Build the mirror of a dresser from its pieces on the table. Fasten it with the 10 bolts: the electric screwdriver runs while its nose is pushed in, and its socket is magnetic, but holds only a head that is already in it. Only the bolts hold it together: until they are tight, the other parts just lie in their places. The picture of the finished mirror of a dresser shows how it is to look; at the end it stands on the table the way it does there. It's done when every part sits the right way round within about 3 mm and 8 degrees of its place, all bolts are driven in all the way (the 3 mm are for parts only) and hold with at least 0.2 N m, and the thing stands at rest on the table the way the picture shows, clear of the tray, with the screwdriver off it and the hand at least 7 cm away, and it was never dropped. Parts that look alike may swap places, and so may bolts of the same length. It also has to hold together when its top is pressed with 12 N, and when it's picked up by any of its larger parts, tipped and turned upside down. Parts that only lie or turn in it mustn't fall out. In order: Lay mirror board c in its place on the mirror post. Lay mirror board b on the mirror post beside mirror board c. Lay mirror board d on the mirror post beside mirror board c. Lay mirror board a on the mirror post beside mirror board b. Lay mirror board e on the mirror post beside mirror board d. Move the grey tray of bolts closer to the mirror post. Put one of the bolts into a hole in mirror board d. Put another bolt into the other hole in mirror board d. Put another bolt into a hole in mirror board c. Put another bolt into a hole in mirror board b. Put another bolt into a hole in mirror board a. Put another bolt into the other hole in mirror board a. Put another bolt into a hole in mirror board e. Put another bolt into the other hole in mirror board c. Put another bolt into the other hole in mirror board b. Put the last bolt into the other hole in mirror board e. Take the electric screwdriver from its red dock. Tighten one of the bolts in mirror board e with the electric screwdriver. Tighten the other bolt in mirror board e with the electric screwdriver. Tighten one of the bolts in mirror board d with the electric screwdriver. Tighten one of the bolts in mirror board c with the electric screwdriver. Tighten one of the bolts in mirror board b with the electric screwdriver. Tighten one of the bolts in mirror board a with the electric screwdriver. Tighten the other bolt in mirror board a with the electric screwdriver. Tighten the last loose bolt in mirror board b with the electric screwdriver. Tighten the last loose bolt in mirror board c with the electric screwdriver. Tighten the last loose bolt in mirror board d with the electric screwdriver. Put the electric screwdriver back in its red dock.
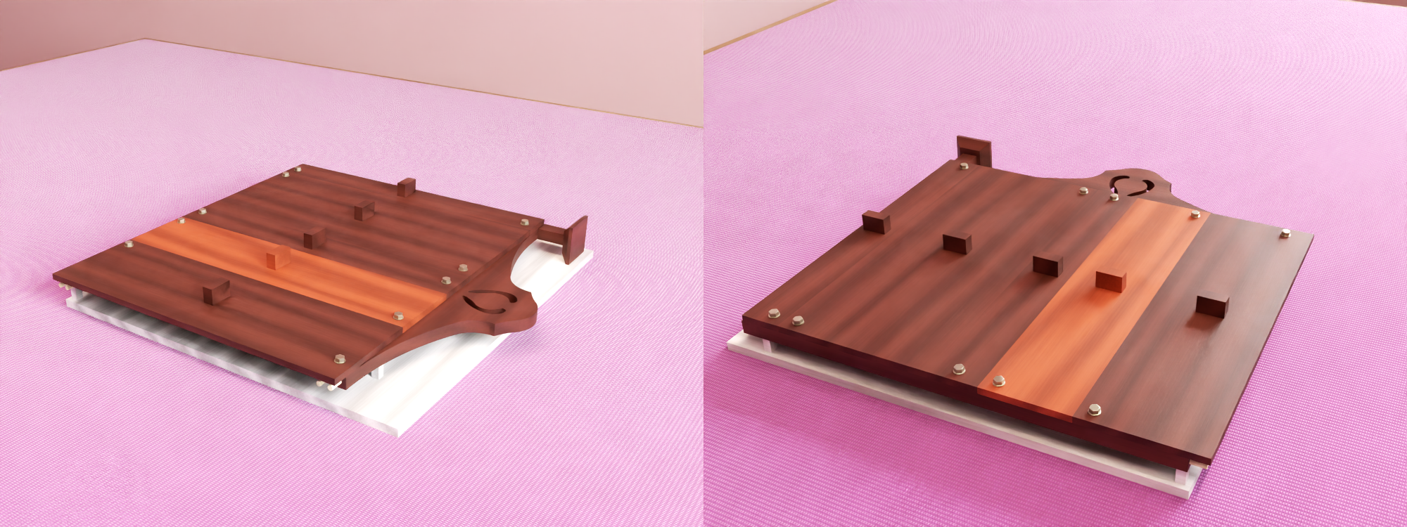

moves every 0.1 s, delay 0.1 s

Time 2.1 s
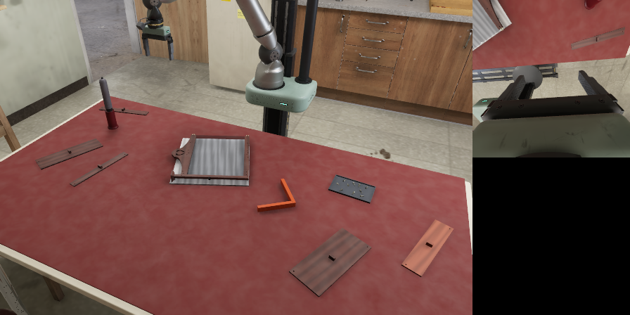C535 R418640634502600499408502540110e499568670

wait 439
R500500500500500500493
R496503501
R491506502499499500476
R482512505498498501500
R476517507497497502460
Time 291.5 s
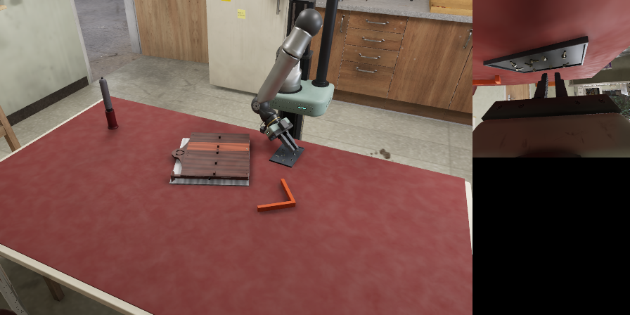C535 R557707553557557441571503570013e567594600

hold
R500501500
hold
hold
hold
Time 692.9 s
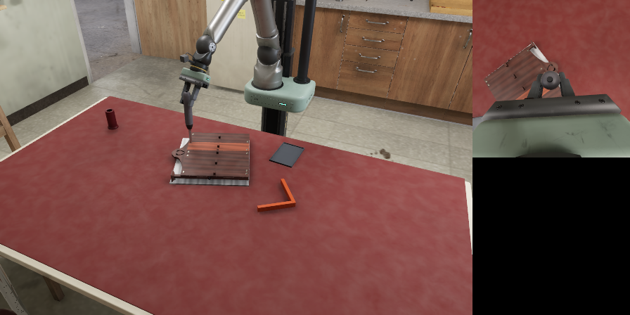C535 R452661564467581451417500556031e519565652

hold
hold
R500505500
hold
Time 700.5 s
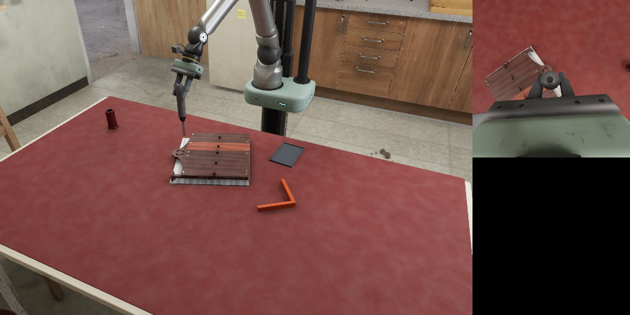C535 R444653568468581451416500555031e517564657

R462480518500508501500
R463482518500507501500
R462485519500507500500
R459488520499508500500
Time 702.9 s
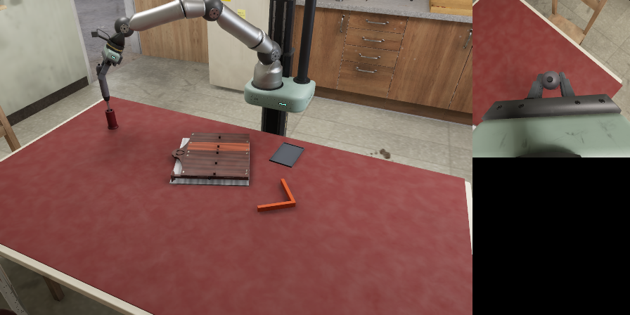C535 R356654609447581476459500591031e474593651

R501515501
R501508500
hold
hold
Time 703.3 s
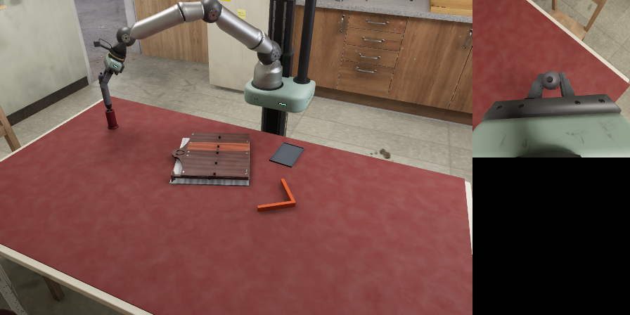C535 R357662609447581476459500591031e473595650

hold
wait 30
R500500501
R499502501
R499505501
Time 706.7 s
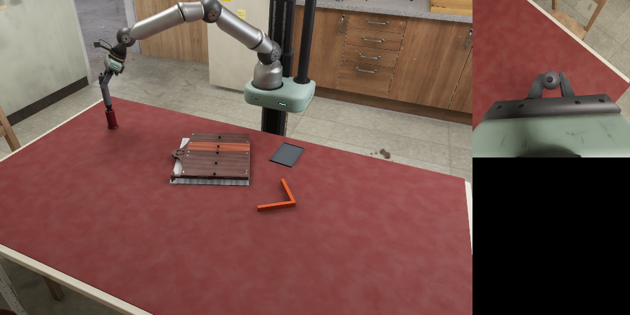C535 R357663609447581476459500591031e473595650

R499507501
R500507501
R501507501
R501506500
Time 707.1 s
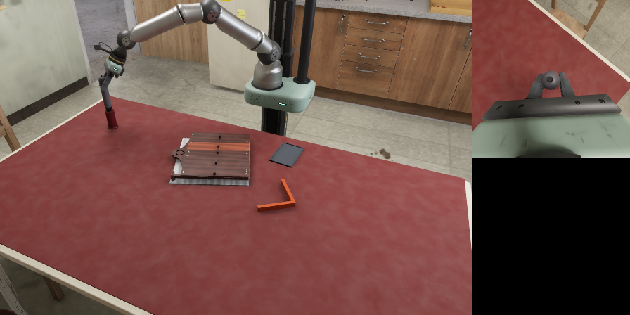C535 R356666610447581476459500591031e472596650

hold
hold
hold
hold
hold
hold
hold
hold
hold
R500500500500500500500
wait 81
R500501500500500500525
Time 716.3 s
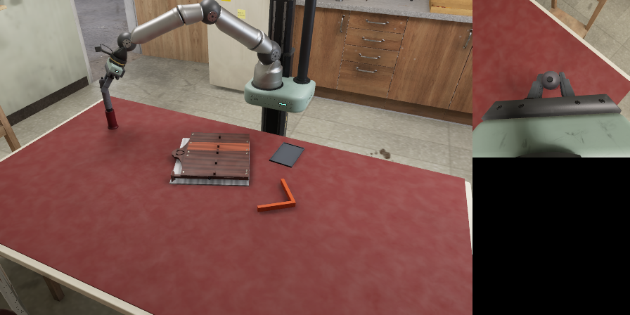C535 R356667610446581476459500591031e472596650

hold
hold
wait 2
R502498501
R504494502
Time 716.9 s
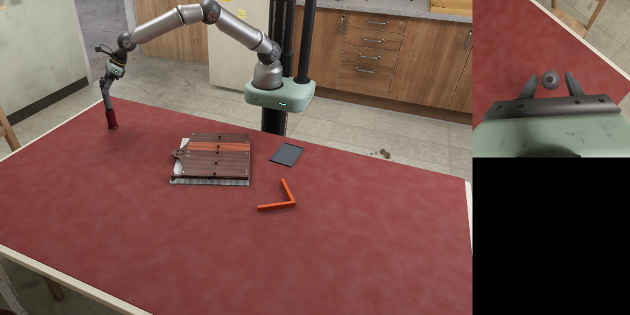C535 R356668610446581476459500591056e472596650

R506489503
R509486504
R512483505
R513482505
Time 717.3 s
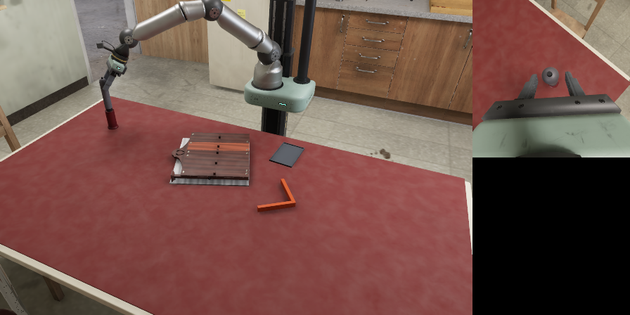C535 R359663611446581476459500591056e475592651

R512484505
R509487504
R506491503
R503495502
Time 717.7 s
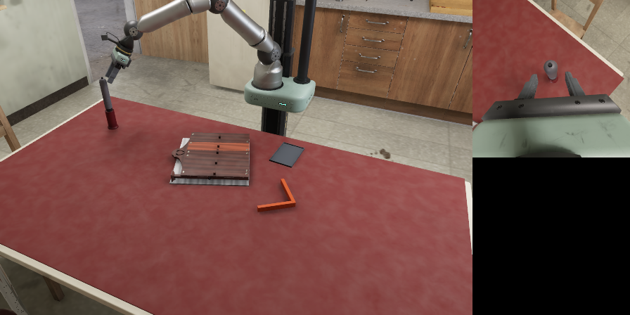C535 R364656613446581476459500591056e480586653

hold
hold
hold
hold
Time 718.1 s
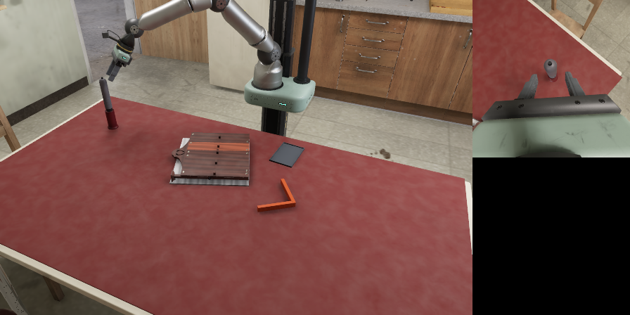C535 R365655614446581476459500591056e481585654

hold
hold
hold
hold
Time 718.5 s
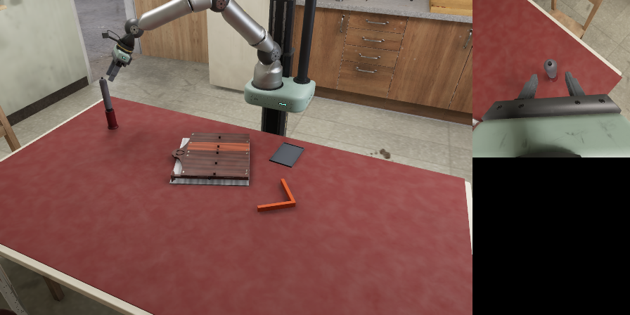C535 R365655614446581476459500591056e481585654

hold
hold
hold
hold
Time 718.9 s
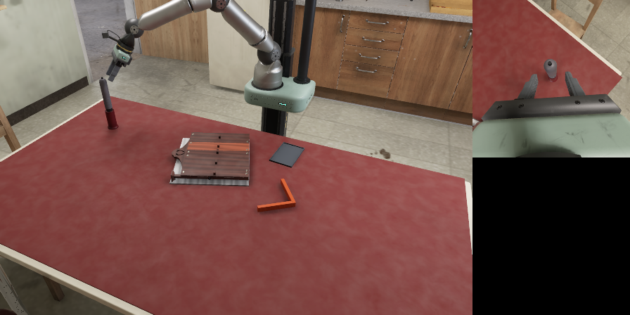C535 R365655614446581476459500591056e481585654

done
